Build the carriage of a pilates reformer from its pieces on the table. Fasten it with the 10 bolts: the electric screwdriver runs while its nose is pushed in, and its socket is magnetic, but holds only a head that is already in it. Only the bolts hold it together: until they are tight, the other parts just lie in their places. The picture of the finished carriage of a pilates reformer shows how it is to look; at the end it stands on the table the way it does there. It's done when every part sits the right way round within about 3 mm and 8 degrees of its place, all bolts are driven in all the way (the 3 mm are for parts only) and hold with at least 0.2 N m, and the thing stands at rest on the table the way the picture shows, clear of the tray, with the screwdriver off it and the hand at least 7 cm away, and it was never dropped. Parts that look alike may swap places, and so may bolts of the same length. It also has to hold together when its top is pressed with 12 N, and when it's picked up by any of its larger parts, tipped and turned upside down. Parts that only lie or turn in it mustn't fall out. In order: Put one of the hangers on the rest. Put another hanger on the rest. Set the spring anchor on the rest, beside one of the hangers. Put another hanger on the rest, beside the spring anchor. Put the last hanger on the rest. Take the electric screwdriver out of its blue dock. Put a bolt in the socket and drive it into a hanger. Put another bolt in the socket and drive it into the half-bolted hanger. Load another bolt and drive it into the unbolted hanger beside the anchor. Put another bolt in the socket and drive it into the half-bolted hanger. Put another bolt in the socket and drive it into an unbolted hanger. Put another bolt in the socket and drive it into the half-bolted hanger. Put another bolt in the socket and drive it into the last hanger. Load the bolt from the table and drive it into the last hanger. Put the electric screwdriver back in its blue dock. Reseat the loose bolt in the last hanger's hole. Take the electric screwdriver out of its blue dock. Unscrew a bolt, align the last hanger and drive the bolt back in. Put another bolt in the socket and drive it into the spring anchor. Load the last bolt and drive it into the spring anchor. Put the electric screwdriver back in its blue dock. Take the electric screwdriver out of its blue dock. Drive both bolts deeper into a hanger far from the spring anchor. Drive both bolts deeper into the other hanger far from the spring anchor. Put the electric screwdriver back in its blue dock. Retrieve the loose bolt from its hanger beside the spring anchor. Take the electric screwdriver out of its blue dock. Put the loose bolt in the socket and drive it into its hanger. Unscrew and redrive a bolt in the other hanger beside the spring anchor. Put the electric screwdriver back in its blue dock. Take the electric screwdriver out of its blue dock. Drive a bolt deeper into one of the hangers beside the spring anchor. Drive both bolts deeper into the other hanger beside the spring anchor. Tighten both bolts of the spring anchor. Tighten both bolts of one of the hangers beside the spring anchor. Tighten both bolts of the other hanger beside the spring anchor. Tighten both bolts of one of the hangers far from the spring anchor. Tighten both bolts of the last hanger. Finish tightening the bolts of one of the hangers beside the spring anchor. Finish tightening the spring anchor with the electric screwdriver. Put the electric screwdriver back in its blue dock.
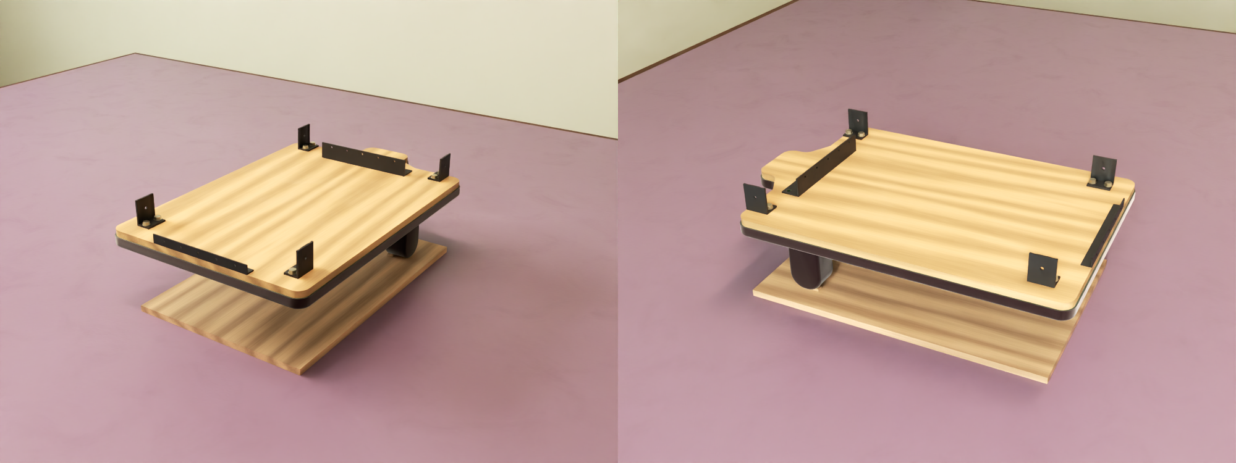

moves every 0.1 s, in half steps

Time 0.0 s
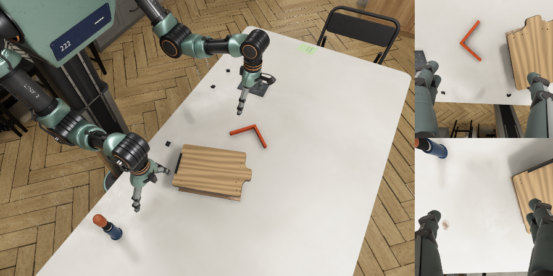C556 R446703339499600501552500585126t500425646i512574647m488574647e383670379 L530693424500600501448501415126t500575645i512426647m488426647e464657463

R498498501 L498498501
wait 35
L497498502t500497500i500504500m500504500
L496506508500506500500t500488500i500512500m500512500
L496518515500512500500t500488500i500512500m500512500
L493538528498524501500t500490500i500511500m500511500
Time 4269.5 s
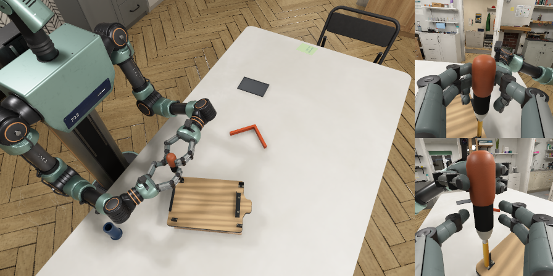C556 R459719367576498565565501424043t500470645i512529646m488530647e348738367 L461707368452505412412499548028t500522645i512477646m488477646e424733457

L498494501
hold
hold
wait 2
R498500501 L498500501
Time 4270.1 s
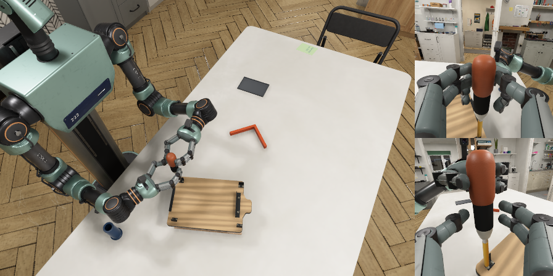C556 R459719367576498565565501424043t500470645i512529646m488530647e348738367 L461706368451505413413499549028t500522645i512477646m488477646e425732457

R498504501 L498502501i500527489
R498504501 L498504501
R497504502 L498504501
R497504502 L498504501
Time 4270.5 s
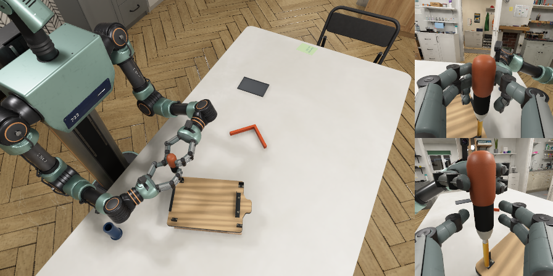C556 R459720367576498565565501424043t500470645i512529646m488530647e347738367 L461708368451505413413499549028t500522645i512477646m488477646e425733457

R497506502 L498506501
R498506501500496500500 L497504502500494500500
R500504500500490500500 L494504502500488500500
R499500498500490500500 L496504501500490500500
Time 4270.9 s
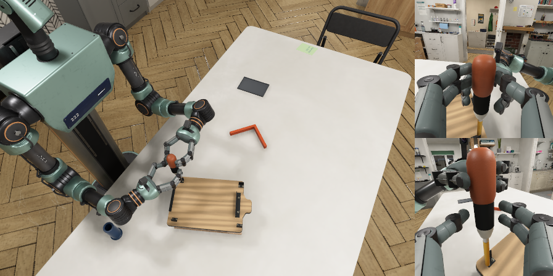C556 R459721367573498568568501427043t500470645i512529646m488530647e348738366 L460709368456505410410499544028t500522645i512477646m488477646e422734458

hold
R500498500500498500500
L500500503
hold
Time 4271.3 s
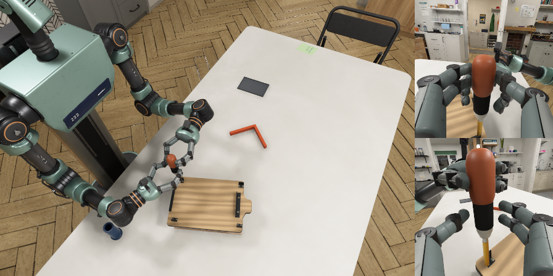C556 R459721367572498569569501428043t500470645i512529646m488530647e349738365 L460709368456505410410499544028t500522645i512477646m488477646e421734458

R498496501 L498498501
hold
R498496501 L500498500
R498494501 L498496501
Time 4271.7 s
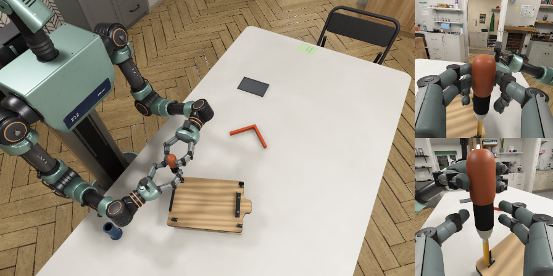C556 R459721367572498569569501428043t500470645i512529646m488530647e349738365 L461708368456505410410499544028t500522645i512477646m488477646e421734458

L498494501t500467483
R498494501 L498492501
R498494501 L498490501
R497492502499502498500 L498490501500502500500
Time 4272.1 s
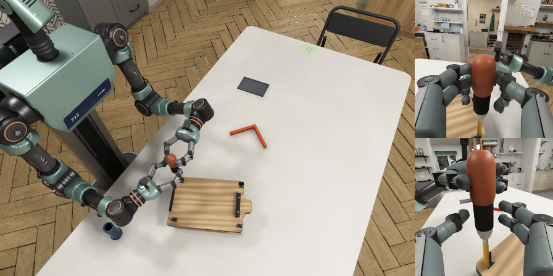C556 R459720367572498569569501428043t500470645i512529646m488530647e350738365 L461708368456505410410499544028t500522645i512477646m488477646e422734458

R497492502499506498500 L498490501500506500500
R497492502500508500500 L498490501499508498500
R497494502500508500500 L498492501499508498500
R498494501500506500500 L498494501500506500500
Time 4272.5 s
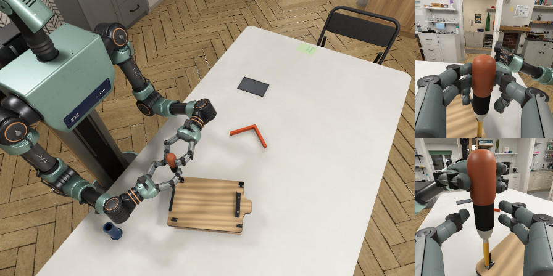C556 R459719367576498565565500424043t500470645i512529646m488530647e348738366 L461706368452505412412499548028t500522645i512477646m488477646e424733457

hold
hold
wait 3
R497502502 L498500501
R497504502 L498502501
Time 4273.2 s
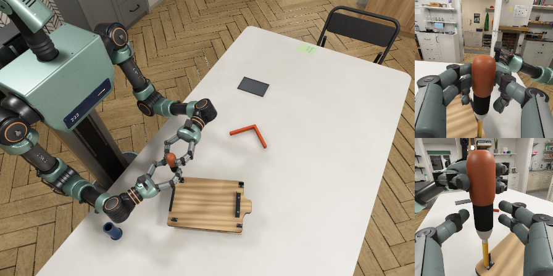C556 R459719367576498565565500424043t500470645i512529646m488530647e347738367 L461707368451505413413499549028t500522645i512477646m488477646e425732456

R498506501 L498504501
R498506501 L498504501
R498506501 L498506501
R498504501 L498504501500498500500
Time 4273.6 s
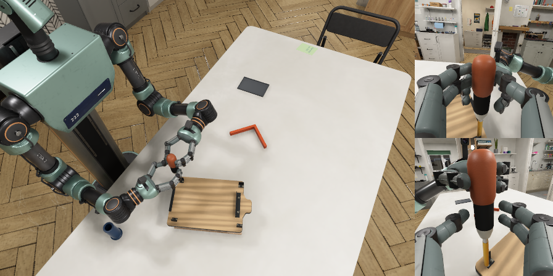C556 R459721367576498565565500424043t500470645i512529646m488530647e347738367 L461708368451505413413499549028t500522645i512477646m488477646e425733457

R500504500500492500500 L497504502500490500500
R500502500500484500500 L494502502499484498500
R499500498500486500500 L496502501500486500500
hold
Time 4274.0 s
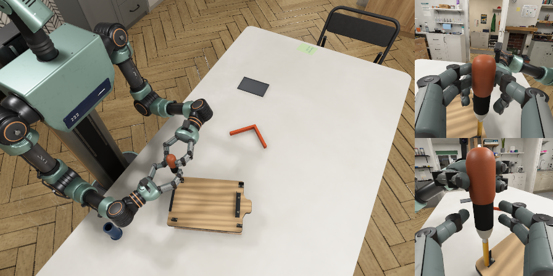C556 R459721367571498571571501429043t500470645i512529646m488530647e350737364 L460709368458504409409499542028t500522645i512477646m488477646e420734458

hold
L500500503
R500496503
hold
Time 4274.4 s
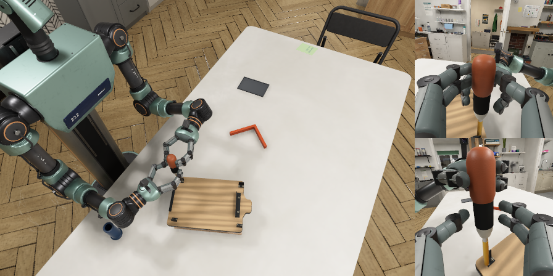C556 R459721367571498571571501429043t500470645i512529646m488530647e350737364 L460709368459505409409499541028t500522645i512477646m488477646e420734458

L498498501
R500496500
L498496501
R498494501
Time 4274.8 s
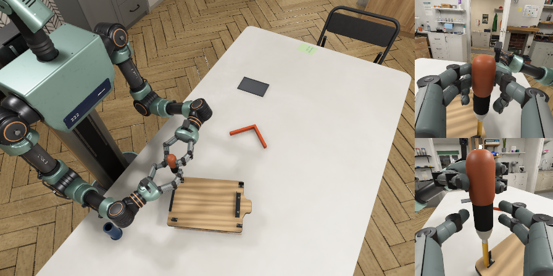C556 R459721366571498571571501429043t500470645i512529646m488530647e351737364 L460708368459505409409499541028t500522645i512477646m488477646e420734458

R497494502 L498494501
R497494502 L498492501
R497494502500504500500 L500490503499504498500
R497492502500508500500 L500490503499508498500
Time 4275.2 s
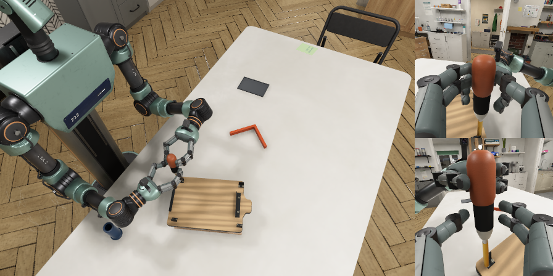C556 R459720367571498570570501429043t500470645i512529646m488530647e350737364 L461708368458505409409499542028t500522645i512477646m488477646e421734458

R495490504500512500500 L500490503500512500500
R497492502500512500500 L498488501500512500500
L498492501500508500500
R498496501
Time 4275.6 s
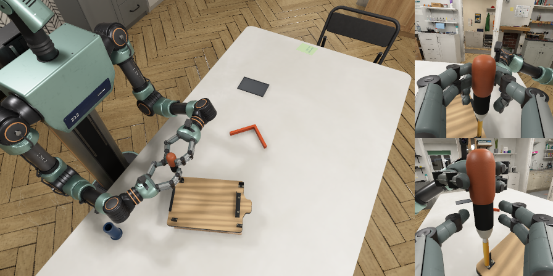C556 R459719367576498565565501424043t500470645i512529646m488530647e347738367 L461706368452505413412499548028t500522645i512477646m488477646e425733457

hold
hold
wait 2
R498502501 L498500501
R498504501 L498504501
